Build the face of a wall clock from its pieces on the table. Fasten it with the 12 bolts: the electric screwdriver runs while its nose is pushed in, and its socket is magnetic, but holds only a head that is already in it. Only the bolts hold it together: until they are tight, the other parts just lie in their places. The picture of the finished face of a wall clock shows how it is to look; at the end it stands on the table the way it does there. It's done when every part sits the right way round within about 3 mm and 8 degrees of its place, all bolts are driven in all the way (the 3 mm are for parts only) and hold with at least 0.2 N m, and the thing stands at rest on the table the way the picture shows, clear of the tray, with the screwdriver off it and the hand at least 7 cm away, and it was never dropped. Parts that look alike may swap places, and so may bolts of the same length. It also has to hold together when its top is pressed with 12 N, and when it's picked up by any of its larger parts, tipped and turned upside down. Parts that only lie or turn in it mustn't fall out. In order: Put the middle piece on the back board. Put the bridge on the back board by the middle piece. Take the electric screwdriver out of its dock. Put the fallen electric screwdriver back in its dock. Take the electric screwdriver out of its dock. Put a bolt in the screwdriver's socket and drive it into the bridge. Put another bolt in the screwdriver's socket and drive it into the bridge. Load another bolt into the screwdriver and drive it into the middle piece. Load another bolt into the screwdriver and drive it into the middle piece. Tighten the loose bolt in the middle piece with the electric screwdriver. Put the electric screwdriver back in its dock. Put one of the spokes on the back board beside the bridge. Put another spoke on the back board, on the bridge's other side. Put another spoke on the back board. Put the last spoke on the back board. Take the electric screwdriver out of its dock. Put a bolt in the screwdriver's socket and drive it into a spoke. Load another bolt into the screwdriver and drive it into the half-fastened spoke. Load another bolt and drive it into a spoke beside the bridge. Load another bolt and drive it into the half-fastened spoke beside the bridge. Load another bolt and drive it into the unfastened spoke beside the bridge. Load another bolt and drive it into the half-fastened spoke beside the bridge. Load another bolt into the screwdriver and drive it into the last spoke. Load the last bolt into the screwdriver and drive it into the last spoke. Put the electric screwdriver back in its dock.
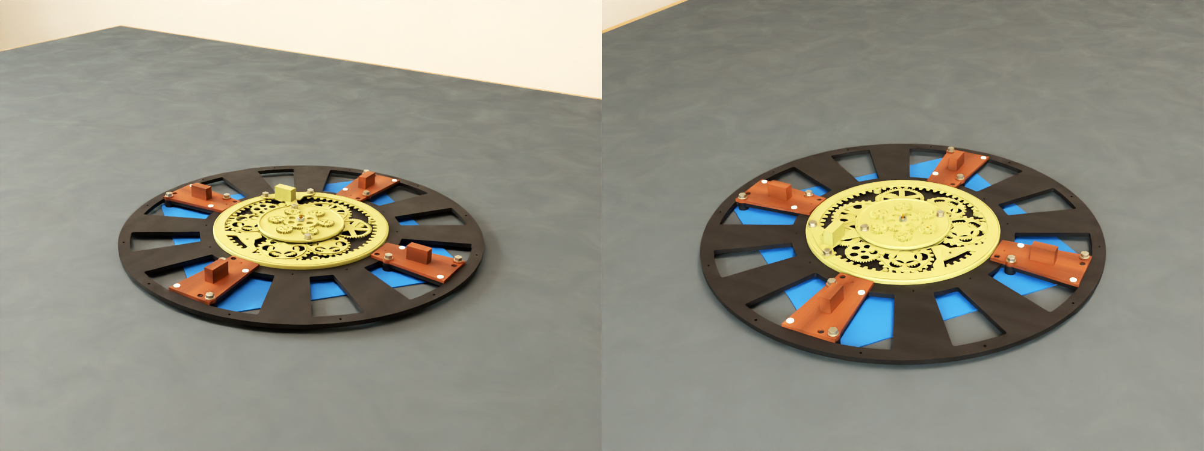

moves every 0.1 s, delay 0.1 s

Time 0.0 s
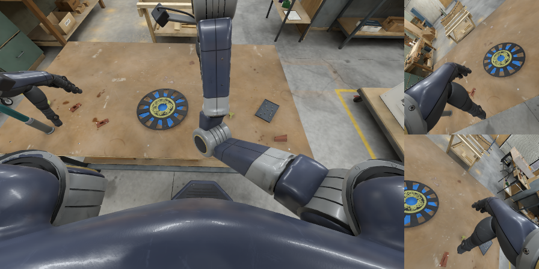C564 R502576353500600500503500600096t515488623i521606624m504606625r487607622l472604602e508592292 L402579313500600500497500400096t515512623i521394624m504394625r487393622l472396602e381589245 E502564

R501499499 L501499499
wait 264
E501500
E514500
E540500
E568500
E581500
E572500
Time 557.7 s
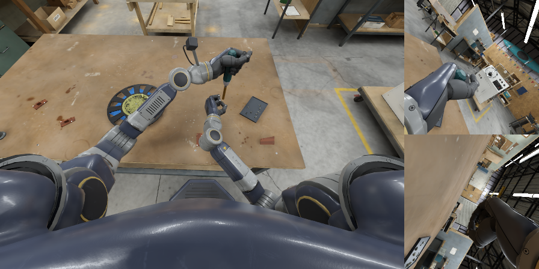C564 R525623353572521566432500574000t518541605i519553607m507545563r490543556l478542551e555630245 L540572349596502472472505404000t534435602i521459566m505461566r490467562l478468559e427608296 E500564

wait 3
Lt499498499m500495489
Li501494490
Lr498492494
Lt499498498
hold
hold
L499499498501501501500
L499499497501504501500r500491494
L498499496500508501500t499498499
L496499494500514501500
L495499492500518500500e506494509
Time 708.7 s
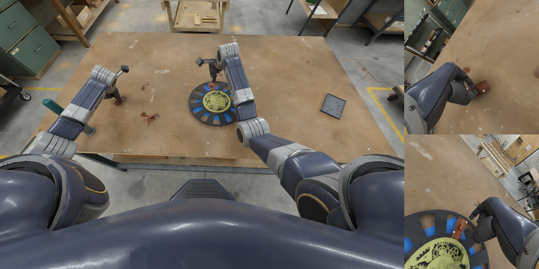C564 R514630400499600502480498598014t515527624i515567625m506544574r490540566l478539559e544604303 L386643375500600500582500443000t515463624i516445625m506456567r490460559l479461554e392592282 E500564

Lm500500497
Lm500499498r500499499l500499499
Lm500499498l500499499
Lr499499499l500499499
R502499498 L501498499r499499499
R504499496 L501497499r500499499
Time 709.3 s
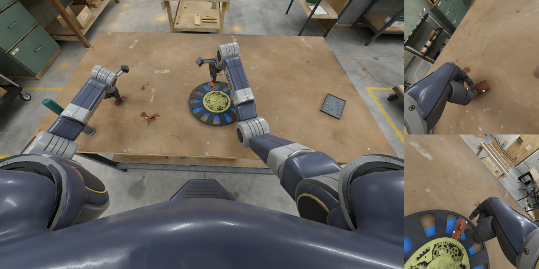C564 R515630400499600502480498598014t515527624i515567625m506544574r490540566l478539559e544604303 L386643375500600500582500443000t515463624i516445625m506455563r490458556l478459551e392592282 E500564

R508498492500501500500 L501491499i502511496r500499499e497494502
R513498489500502500500 L500483499
R517498485500503500500 L506477498500501501500
R520497481500504500500 L516475497500503500500
R523497478499504500500 L529480497500506500500
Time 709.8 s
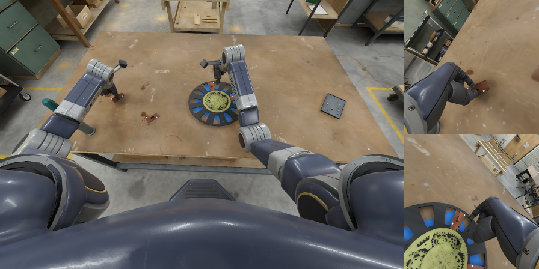C564 R522629393500600502485498599014t515527624i515567625m506544574r490540566l478539559e547610298 L389634375499600500581501442000t515463624i516445625m506455563r490457556l478459551e390588282 E500564

R525497478499504500500 L542490496500508500500e503499505
R525497478500504500500 L550498495500510500500
R525497477500504500500 L551499495500511500500
R524497477499504500500 L551499495499510500500e509503510
R524496478499505500500 L551498495500510500500
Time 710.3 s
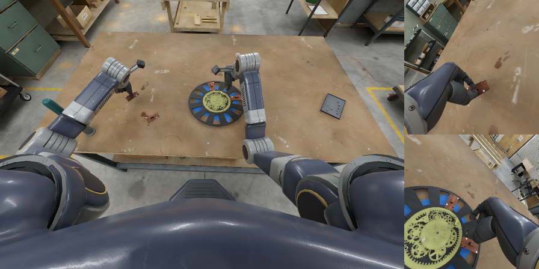C564 R533628383500600502492498600014t515527624i515567625m506544574r490540566l478539559e550616291 L411632373499600500571501429000t515463624i516445625m506455563r490457556l478459551e392590284 E500564

R525496478499505500500 L551499495500510500500
R525497478499504500500 L551500496500510499500e513501515
R525497478499504500500 L551500496500510499500
R525497478499504500500 L551499496500511500500
R524496478499504500500 L551499495499511500500e518499519
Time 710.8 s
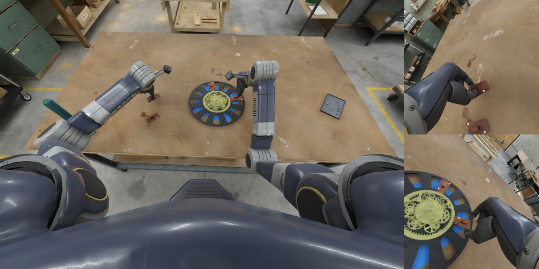C564 R548626370500600501501499600014t515527624i515567625m506544574r490540566l478539559e554622282 L442632371499600500554501416000t515463624i516445625m506455563r490457556l478459551e401592293 E500564

R524496477500504500500 L551499495499510500500
R524496477500504499500 L551499495500510499500
R524496477499504499500 L550499495500510499500e522498518
R524496477499504500500 L550499495500510500500
R524497477499505500500 L550499495500510500500
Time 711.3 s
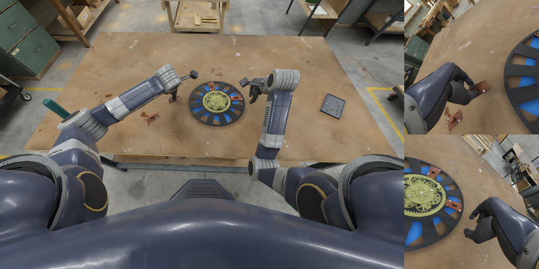C564 R560624359500600501508499600014t515527624i515567625m506544574r490540566l478539559e556625276 L467632368500600499539500408000t515463624i516445625m506455563r490457556l478459551e410591301 E500564

R524497478499504500500 L550499495501510499500e526497517
R523497478500504500500 L549500495501511499500
R521496480500504500500 L539504496500509500500
R518497483499503500500 L522513497
R513498487499502500500 L508516498500501499500
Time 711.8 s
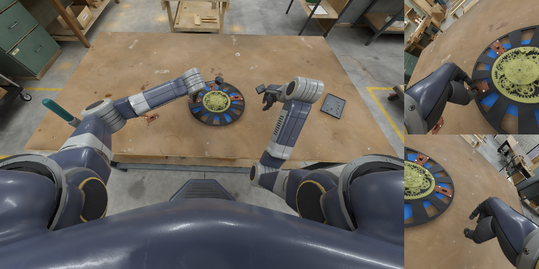C564 R572622347500600500516500599014t515527624i515567625m506544574r490540566l478539559e557627270 L491633366499600500522500402000t515463624i516445625m506455563r490457556l478459551e424589310 E500564

R508498491 L501513499
R503499495500501500500 L499507500
R501499498
R500499499 Lt503488497
hold
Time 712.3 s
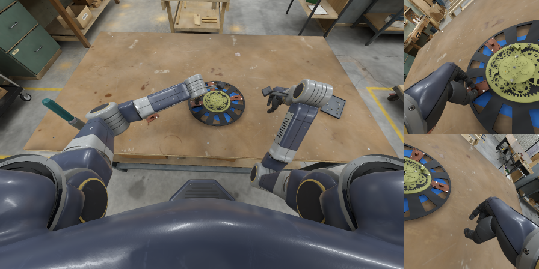C564 R575622344500600500518500598014t515527624i515567625m506544574r490540566l478539559e557627269 L492638366500600500522500402000t515463624i516445625m506455563r490457556l478459551e426592309 E500564

hold
Lt502488496
hold
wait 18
L499500499501500501500
L499501499501499501500
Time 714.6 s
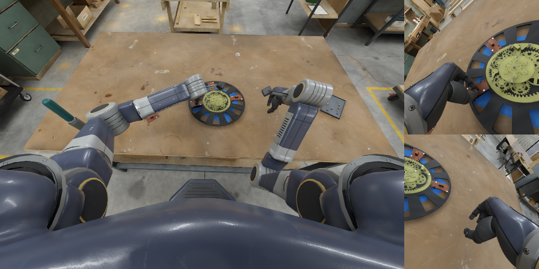C564 R575622344500600500518500598014t515527624i515567625m506544574r490540566l478539559e557627269 L492638366500600500522500402000t515462624i516445625m506455563r490457556l478459551e425592309 E500564

L500503499501497501500
L499504499502497501500
L499504499501498501500e502499501
L499504499t501489496
L500503499
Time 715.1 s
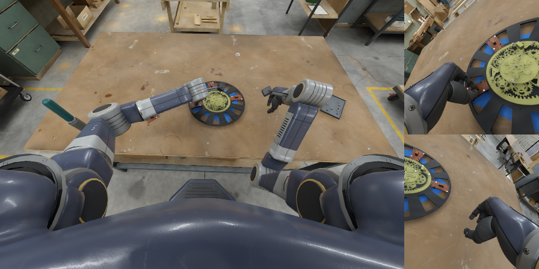C564 R575622344500600500518500598014t515527624i515567625m506544574r490540566l478539559e557627269 L492640366498600502526502403000t515462624i516445625m506455563r490457556l478459551e426593309 E500564

L500502499
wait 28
Lt501493498i501507498
L500499499t500499500i500501500
Lt500501500i500499500
L499498500t500502500i500498500
Lt500504500i500497500
